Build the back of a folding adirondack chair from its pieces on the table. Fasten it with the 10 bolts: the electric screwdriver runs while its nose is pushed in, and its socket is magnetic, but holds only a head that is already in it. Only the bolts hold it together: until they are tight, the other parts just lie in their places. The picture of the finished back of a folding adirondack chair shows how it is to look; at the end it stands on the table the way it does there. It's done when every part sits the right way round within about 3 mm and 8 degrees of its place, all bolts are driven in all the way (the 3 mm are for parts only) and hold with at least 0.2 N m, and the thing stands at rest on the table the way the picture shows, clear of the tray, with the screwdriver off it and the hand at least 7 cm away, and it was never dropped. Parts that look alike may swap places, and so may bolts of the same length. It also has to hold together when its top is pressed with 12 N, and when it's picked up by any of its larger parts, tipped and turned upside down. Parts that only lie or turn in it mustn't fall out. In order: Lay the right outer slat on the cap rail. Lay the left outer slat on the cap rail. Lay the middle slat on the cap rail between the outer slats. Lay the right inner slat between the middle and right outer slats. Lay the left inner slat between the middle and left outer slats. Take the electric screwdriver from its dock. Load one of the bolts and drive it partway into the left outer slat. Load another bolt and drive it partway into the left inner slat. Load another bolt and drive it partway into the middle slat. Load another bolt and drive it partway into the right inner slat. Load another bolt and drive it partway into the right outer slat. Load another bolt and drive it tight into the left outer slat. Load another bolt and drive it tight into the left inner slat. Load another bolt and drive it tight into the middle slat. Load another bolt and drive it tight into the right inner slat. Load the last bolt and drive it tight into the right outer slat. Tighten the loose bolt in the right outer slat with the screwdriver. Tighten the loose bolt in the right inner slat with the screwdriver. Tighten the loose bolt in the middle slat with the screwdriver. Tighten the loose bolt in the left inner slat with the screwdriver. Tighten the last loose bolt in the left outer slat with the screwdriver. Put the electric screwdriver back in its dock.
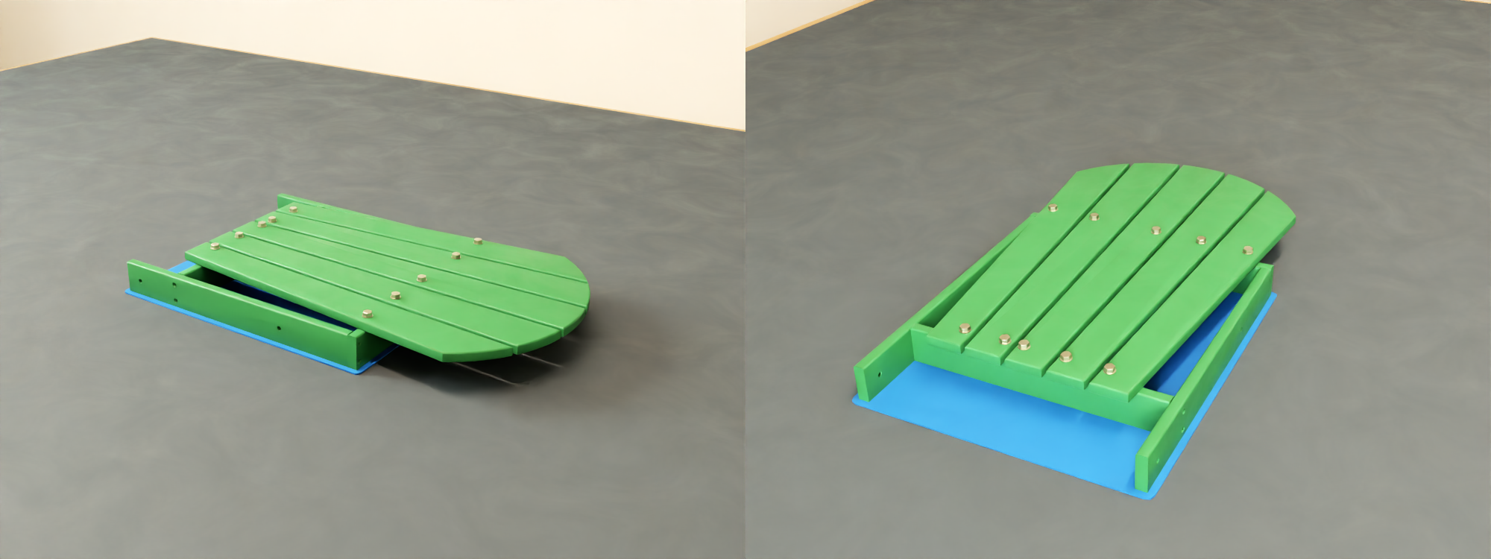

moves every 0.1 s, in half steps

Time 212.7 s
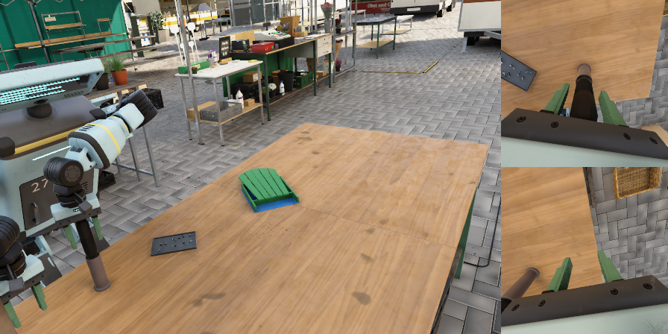C525 R358660401500600500443500418049e284584399 L373649454500600500415500447056e404575522

L500500500500500500460
L500500500500500500460
L500500500500500500460
L500500500500500500465
hold
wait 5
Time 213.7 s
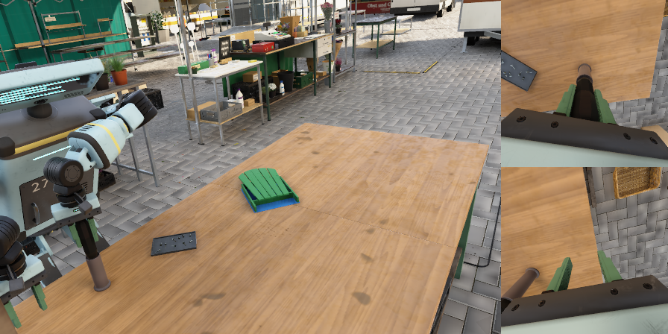C525 R358660401500600500443500418049e284585399 L373649454501600500415501447033e404575522

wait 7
L499498499
L499492499
L499480499
L500464500
L501446501
L501432501e492464512
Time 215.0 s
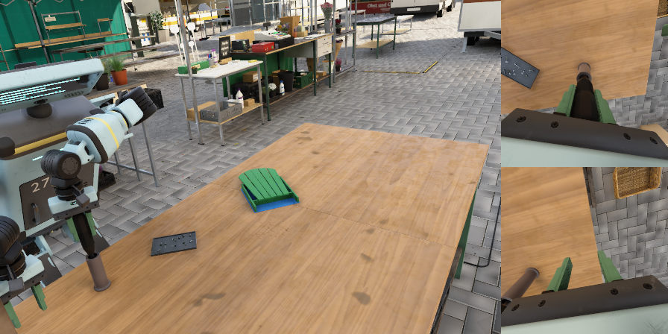C525 R358660401500600500443500418049e284585399 L373642454500600500415500447033e404572523

L501424501
L501420501
L500420500
L500424500
L500436500
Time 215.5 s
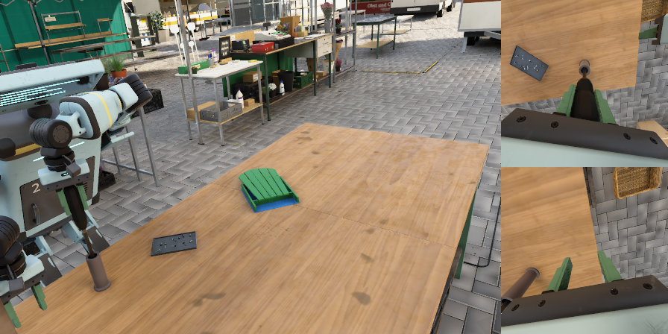C525 R358660401500600500443500418049e284585399 L373621454500600500415500447033e401563526

L500454500
L503474503
L509490508497498503500
L521500519496494507500
L537504531495492512500
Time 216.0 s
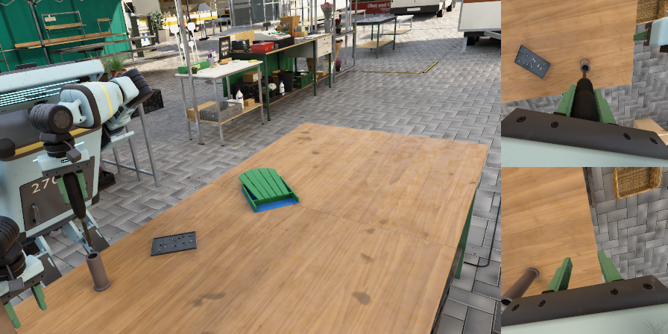C525 R358660401500600500443500418049e284585399 L375615456498600498416497446033e403561530

L551504542495488514500
L559502548492486517500e564506572
L562502554492486517500
L565502557492486517500
L565504557492486520500
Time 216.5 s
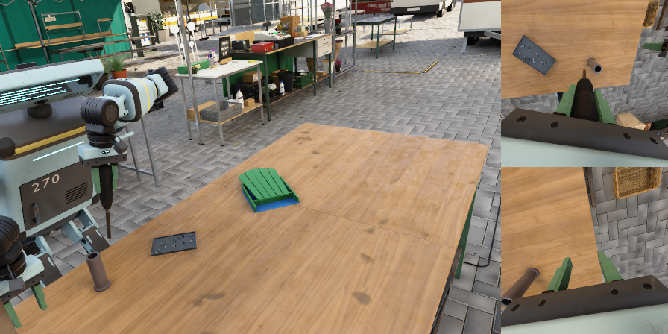C525 R358660401500600500443500418049e284585399 L389616468485598491424483437033e420564549

L565500554494486522500
L563502552495486520500
L562502554495486520500
L562502557495486520500
L565502557495486520500e522528577
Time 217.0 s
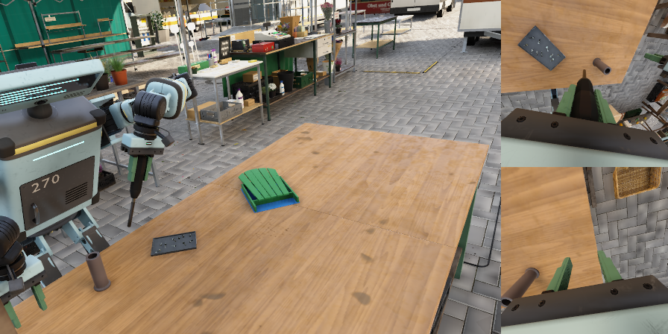C525 R358660401500600500443500418049e284585399 L408617484467592481440464429033e431573571

L559502551495488520500
L553502546497488519500
L541502535498490514500
L528498523498494509500
L513498512499498504500
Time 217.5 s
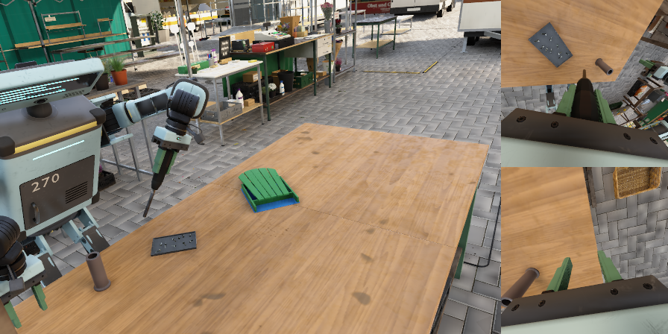C525 R358660401499600500443500418049e284584399 L421618495455586475453453425033e434579585

L506500505
hold
L500498500
hold
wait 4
B500501500
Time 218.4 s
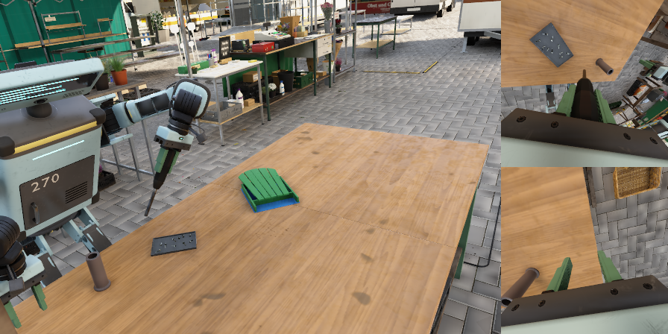C525 R358660401500600500443500418049e284584399 L421618496455586475453453425033e434580586

B500504500
B501507500
B502510500
B502514500
B502517500
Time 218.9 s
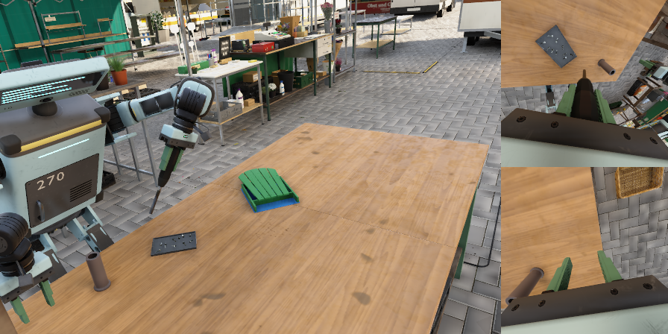C525 R362660405500600500443500418049e287584402 L425618499455586475453453425033e437580589

B502520500
B502523500
B503525500
B504527500
B504530500
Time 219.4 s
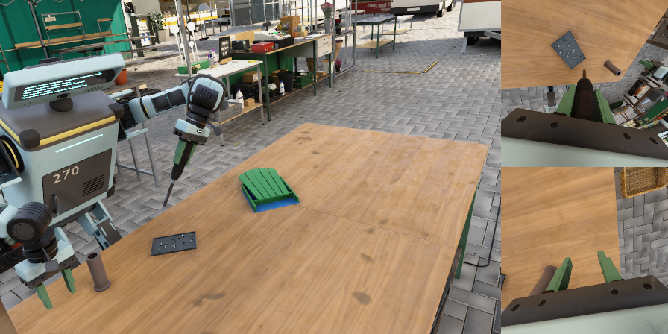C525 R371660415500600500443500418049e296584412 L434618509455586475453453425033e446580598

B504532500
B504534500
B504535499
B504537499
B504538500
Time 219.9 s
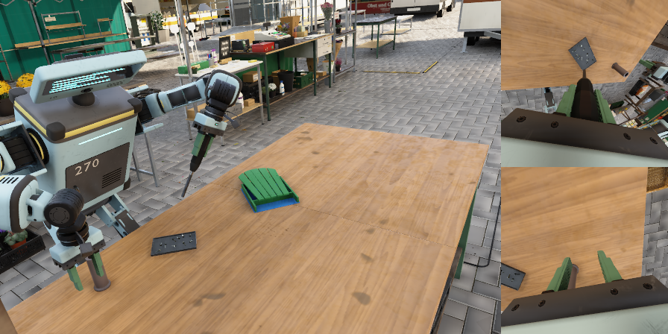C525 R384660429500600500442500418049e308584426 L447618524455586475453453425033e458580612

B504538500
B505539500
B505539500
B505539500
B505539500
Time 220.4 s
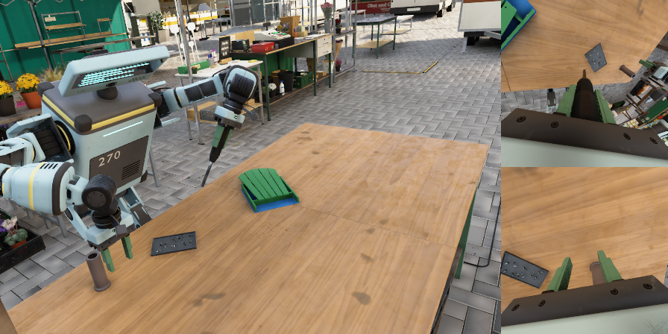C525 R398660445499600500442500418049e323584441 L462618539455586475453453425033e473580628

B504538500
B504537500
B504536500
B504534500
B504532499
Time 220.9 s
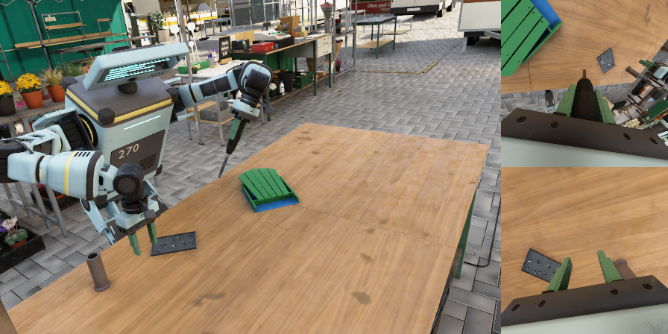C525 R410660458499600500442500418049e336584456 L474618553455586475453453425033e486580643

B504530499
B503529500
B503526500
B503523500
B503520500
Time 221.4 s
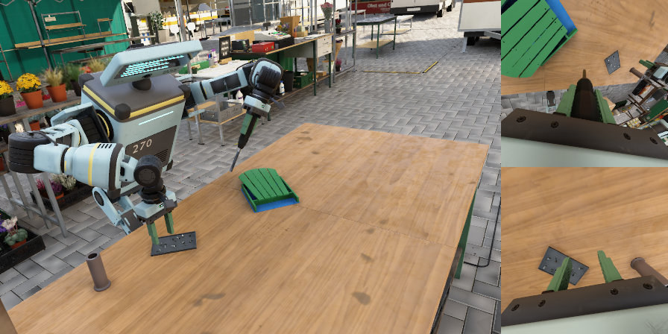C525 R420660469499600500442500418049e346584467 L484618564455586475453453425033e497580654

B502518500
B502515500
B501511500
B501508500
B500505500
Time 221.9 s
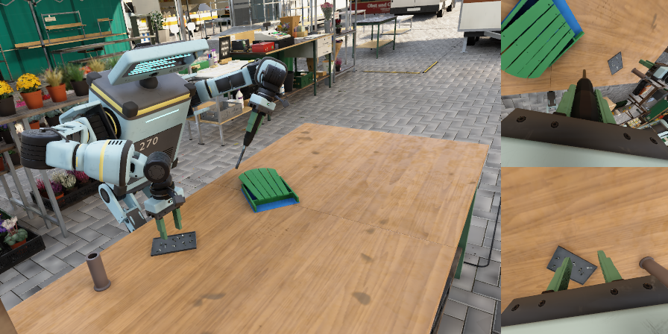C525 R426660475499600500442500418049e351584473 L489618569455586475453453425033e502580659

hold
hold
hold
hold
hold
